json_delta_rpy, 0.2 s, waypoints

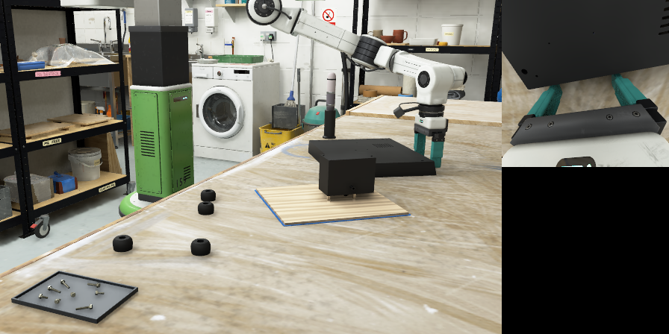R 889 -91 24, 1 0 -100, -55 83 0, 94. Base. Camera 1096 -1578 375, -44 86 -26, 89 46 0

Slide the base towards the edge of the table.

{"arm": {"position": {"x": -18.8, "y": -28.1, "z": -0.3}, "rotation": {"roll": -0.1, "pitch": 0.3, "yaw": -6.0}}}
